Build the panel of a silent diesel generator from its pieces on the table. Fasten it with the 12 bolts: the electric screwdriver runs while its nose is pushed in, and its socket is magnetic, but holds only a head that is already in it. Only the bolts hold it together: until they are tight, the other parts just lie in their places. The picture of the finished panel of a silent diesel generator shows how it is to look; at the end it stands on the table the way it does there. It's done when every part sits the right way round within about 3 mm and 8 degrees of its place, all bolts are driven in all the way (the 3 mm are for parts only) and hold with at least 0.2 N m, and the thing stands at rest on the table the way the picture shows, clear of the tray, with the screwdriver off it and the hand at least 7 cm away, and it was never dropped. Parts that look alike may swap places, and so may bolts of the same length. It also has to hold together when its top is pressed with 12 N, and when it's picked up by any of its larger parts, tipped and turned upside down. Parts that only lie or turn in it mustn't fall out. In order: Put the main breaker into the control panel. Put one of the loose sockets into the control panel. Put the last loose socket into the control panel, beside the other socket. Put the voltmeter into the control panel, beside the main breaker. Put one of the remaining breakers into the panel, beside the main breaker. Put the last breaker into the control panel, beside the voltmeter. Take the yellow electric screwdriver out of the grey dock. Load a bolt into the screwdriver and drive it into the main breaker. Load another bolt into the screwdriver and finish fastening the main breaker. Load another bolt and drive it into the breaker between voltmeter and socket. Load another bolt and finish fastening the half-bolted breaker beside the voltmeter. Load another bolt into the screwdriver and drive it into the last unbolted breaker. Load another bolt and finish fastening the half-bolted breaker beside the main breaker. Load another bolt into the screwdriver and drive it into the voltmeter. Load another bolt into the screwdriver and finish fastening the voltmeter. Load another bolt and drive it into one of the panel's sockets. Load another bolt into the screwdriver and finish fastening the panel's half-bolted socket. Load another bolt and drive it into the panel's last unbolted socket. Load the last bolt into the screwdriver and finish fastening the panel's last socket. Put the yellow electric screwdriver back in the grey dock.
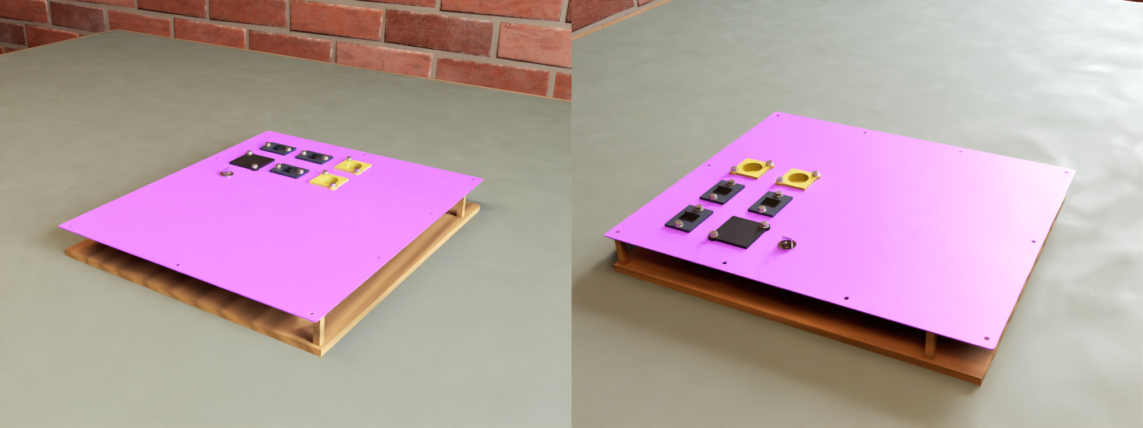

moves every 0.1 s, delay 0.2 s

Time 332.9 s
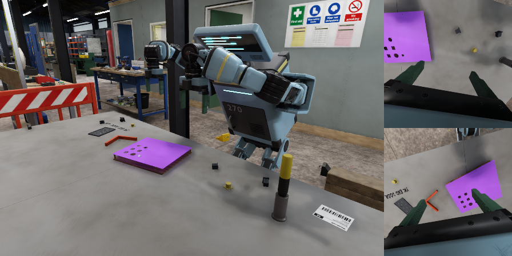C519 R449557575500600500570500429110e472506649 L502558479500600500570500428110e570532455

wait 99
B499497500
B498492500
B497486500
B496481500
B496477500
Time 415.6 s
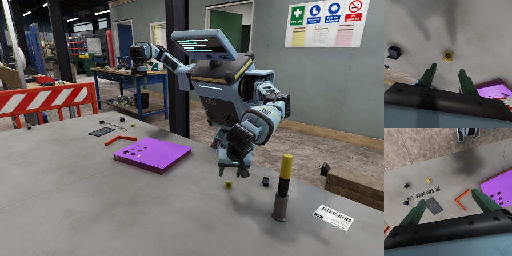C519 R418557623500600500570500429110e442507696 L536614450495588548400493501054e587554483

L500513498
L500518498
L500520499
L500519499500500500494
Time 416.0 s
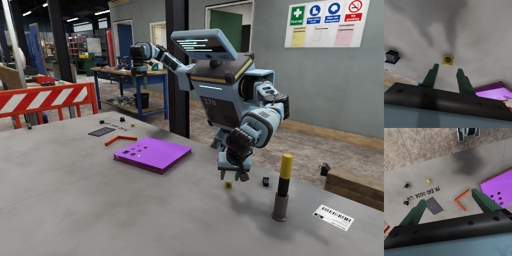C519 R419557623500600500570500429110e442507696 L536618449495588547400494502044e587555483

L500515500e493504501
L500511500
L500507500
L501505501
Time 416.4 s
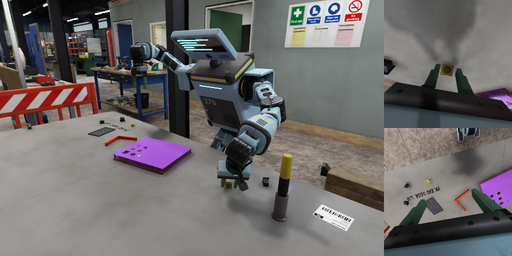C519 R418557623500600500570500429110e442507696 L536626449496588547400494503038e584559483

L500501500
hold
hold
L500500500500500500462
hold
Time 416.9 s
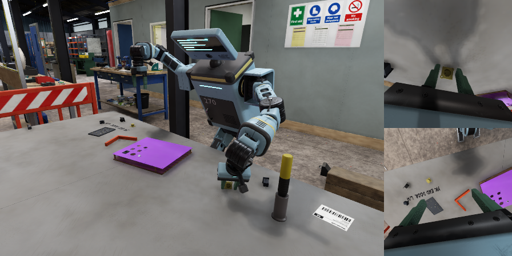C519 R419557623500600500570500429110e442506696 L536627449495588547400494502038e583560484

hold
hold
hold
hold
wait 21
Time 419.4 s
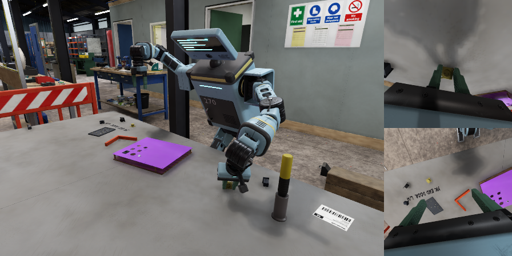C519 R419557623500600500570500429110e442506696 L536627449495588547400494502027e583560484

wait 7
L500498500
L500495501
L500489501
L500483500
L500478500
L500474500
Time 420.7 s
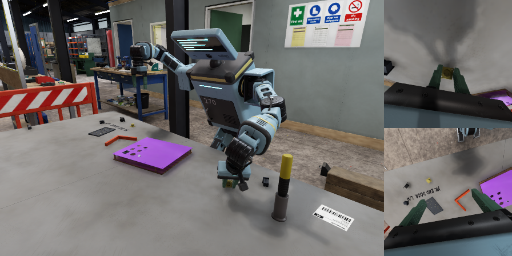C519 R418557623500600500570500429110e442506696 L536626449496588547400494502027e584558483

L500473500
L500477500
L499482500
L500487500
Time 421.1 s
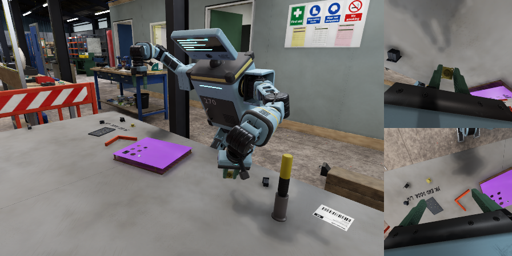C519 R418557623500600500570500429110e442506696 L536614449495588547400494502027e587554483

L500492500
L500497500
hold
hold
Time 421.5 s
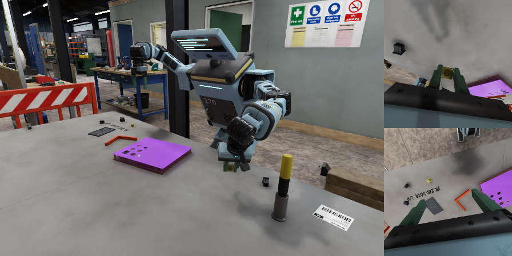C519 R418557623500600500570500429110e442506696 L536608449495588547400494502027e588551483

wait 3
B501498500
B502494500
B503490500
B504485500
B506480500
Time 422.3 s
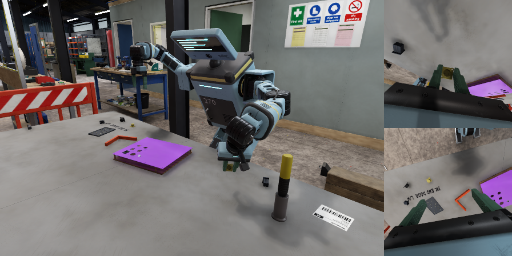C519 R418557623500600500570500429110e441506697 L536608449495588547400493503027e587551483

B508475500
B509472500
B509469500
B510467500
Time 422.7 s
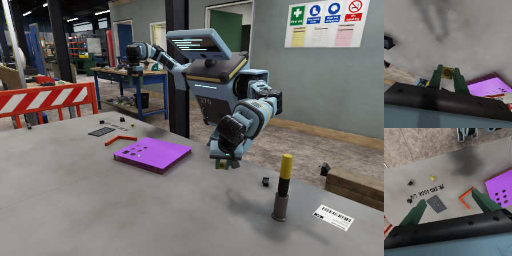C519 R410557627500600500570500429110e433506701 L528608454495588547400493502027e579551487

B510465500
B511464500
B511464500
B511464500
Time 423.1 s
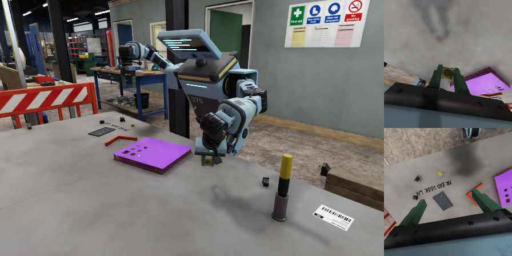C519 R397557635500600500570500429110e420506708 L514608461495588547400493503027e566551495

B510466500
B510468500
B509470500
B508473500
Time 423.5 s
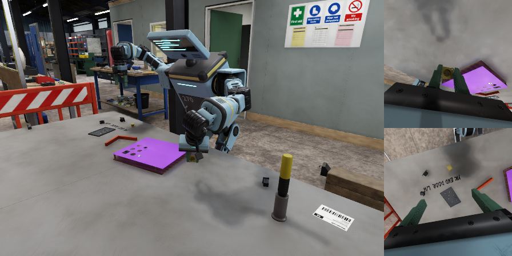C519 R384557642500600500570500429110e406506716 L501608468496588547400494503027e551551503

B507477500
B506481500
B504485500
B503490500
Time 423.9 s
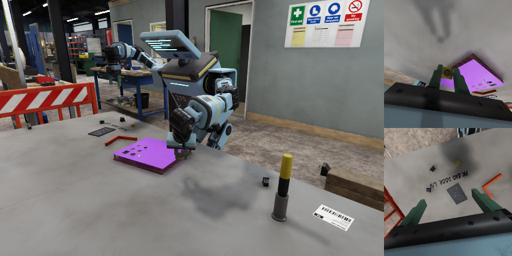C519 R371558649500600500570500429110e394506722 L488608475496588547400494503027e540551509

B502495500
hold
hold
hold
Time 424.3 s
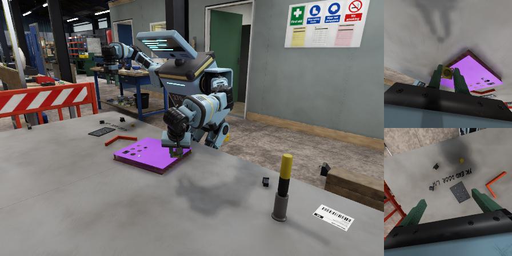C519 R366558651500600500570500429110e390506725 L484608478496588547400494503027e535551511

hold
hold
hold
hold
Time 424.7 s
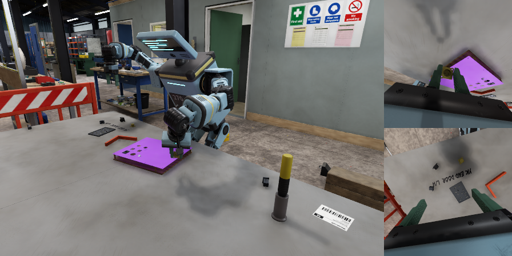C519 R366557651500600500570500429110e390506725 L484608478495588547400493503027e536551511

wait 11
L499500502499500499500
L496500506497502496500
L492501511494504493500
L486501519490506489500
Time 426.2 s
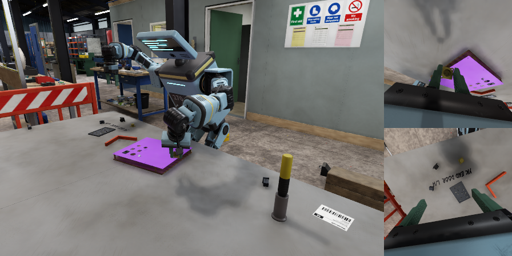C519 R366557651500600500570500429110e390506725 L484608478496588547400494502027e536551511

L481501526486507486500
L475501532482509485500
L472500535478510486500e478485502
L471500535476510489500
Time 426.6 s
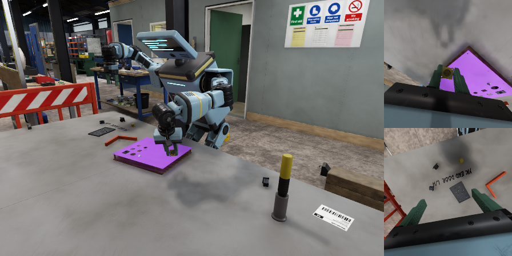C519 R366557651500600500570500429110e390506725 L478609486514594533401511510027e534548511

L469499534475511493500
L468500535475512498500e471488506
L468500534475512503500
L468500534476513507500
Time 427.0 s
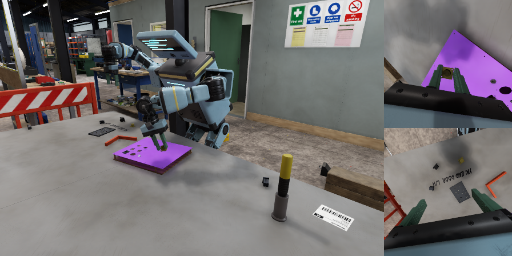C519 R366557651500600500570500429110e390506725 L465609501532594494407533518027e523543513

L465499534478514511500
L463501535481515515500
L462501536483515518500e474498511
Re500498500 L463500536486516520500
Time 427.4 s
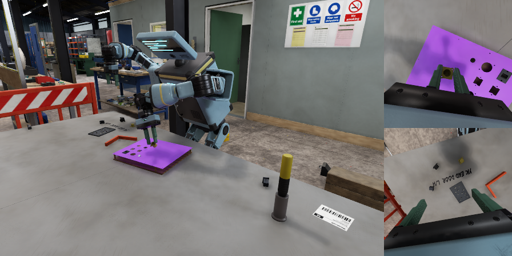C519 R366557651500600500570500429110e390507725 L453609514522588458408533523027e511539516

L466501533490516520500e481503508
Re500504500 L473505528494513517500
L477504522496510514500e488507506
L485509513498506509500
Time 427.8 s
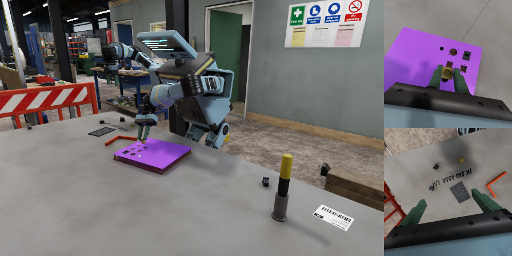C519 R366558651500600500570500429110e390508725 L436609530486577437409514538027e500540520

L494514506499503504500
L498508502
L501505501
hold
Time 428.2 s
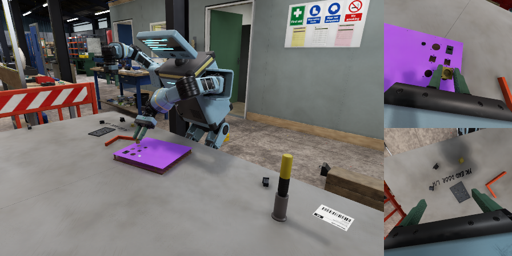C519 R366558651500600500570500429110e390506725 L428613538464568436413500550027e496543522

hold
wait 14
L501501500
L502503500
L502504500
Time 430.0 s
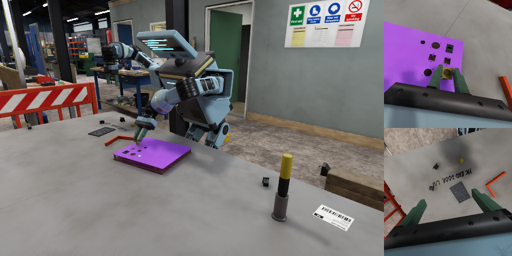C519 R366557651500600500570500429110e390506725 L428614539464568436413500550027e496544522

L502503500
L501504499
L500504499
L500504499
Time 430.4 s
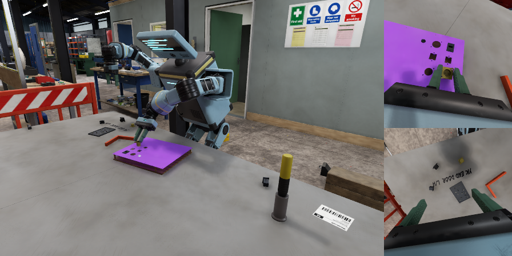C519 R366557651500600500570500429110e390506725 L429615539464568436413500550027e496545522

L500504500
L500500500
hold
hold
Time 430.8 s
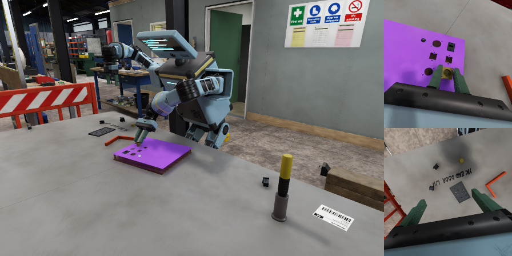C519 R366557651500600500570500429110e390506725 L429616538464568436413500550027e496546522

hold
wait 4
L501501500
L501501501
hold
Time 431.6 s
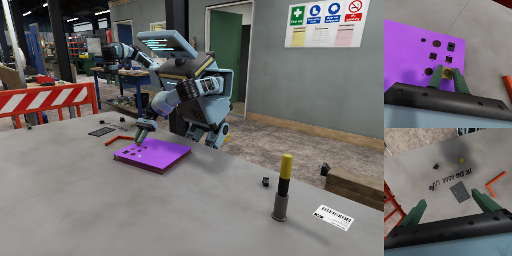C519 R366557651500600500570500429110e390506725 L429616538464568436413500550027e496546522

L500502500
L500502500
hold
L500501500
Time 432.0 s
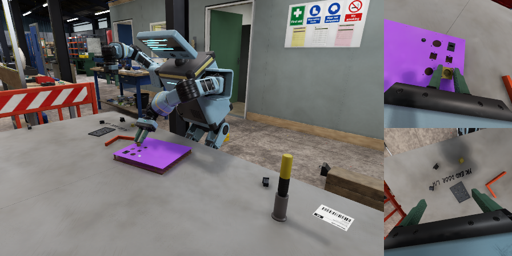C519 R366557651500600500570500429110e390506725 L429616539464568436413500550027e496546522

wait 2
L499501500
L499501501
L501501502
L501501501
L501501499
L502501499
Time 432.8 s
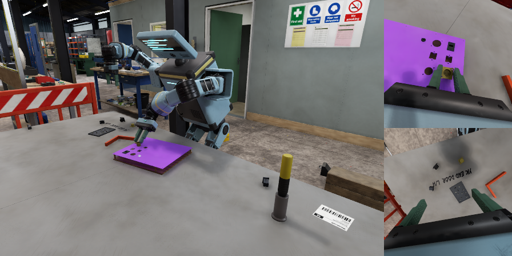C519 R366557651500600500570500429110e390506725 L429616539464568436413500550027e496546522

L502501498
L502502497500500499500
L502501496
hold
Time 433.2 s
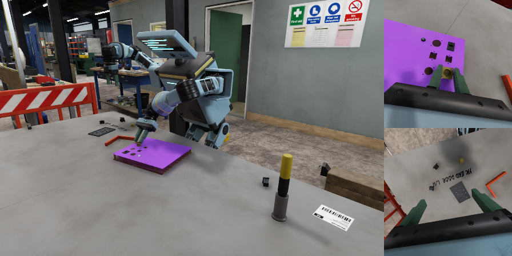C519 R366557651500600500570500429110e390506725 L429616539463568437413500550027e496546522

L501502497
L499501499
hold
hold
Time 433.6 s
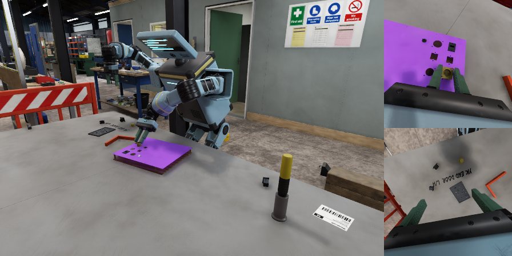C519 R366557651500600500570500429110e390506725 L429616538464568436413500550027e497546522

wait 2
L499501500
L498501500
L497501500
L497501501
L497501502
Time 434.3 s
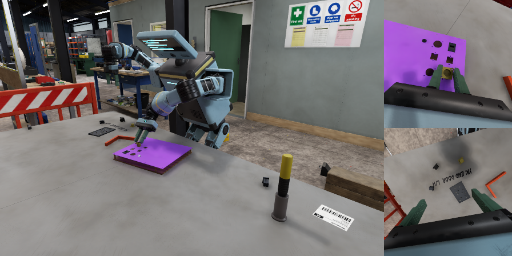C519 R367557651500600500570500429110e390506725 L429616538464568436413501550027e497546522

L500500501
L501499501
L501497501
L501497501
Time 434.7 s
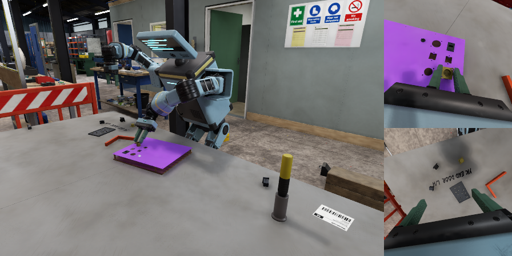C519 R366557651500600500570500429110e390506725 L429616539464568436413501550027e496546522

L501500500
hold
L500501500
L500501500
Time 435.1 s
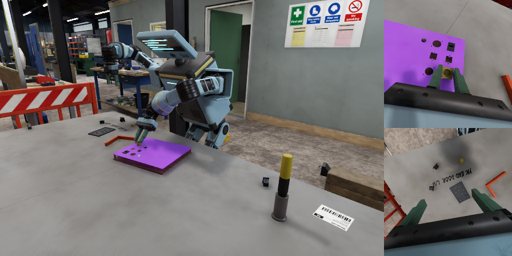C519 R366557651500600500570500429110e390506725 L429616539464568436413501550027e496546522

L500502500
hold
L500501500
L500502500
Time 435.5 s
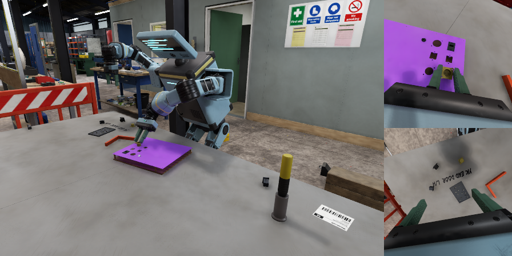C519 R366557651500600500570500429110e390506725 L429616539464568436413501550027e496546522

hold
L501502501
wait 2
L502501501
L503501500
L503502500
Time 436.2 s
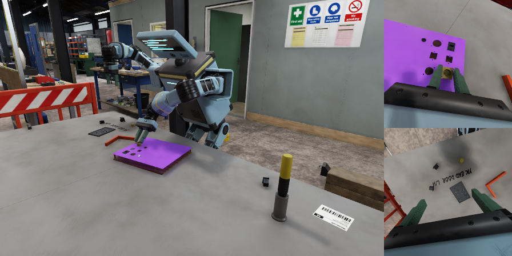C519 R366557651500600500570500429110e390506725 L429616539464568436413500550027e496546522

L502501499
L501501498
L500502497
L500501497
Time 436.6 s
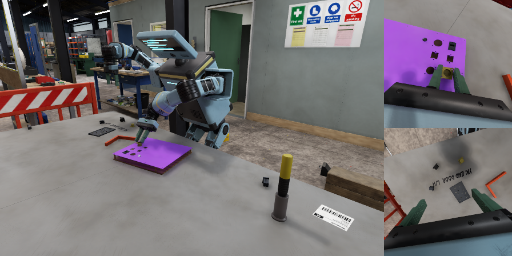C519 R366557651500600500570500429110e390506725 L430616539463568436413500550027e497546522

L500501496
L499501496
L498501497
hold
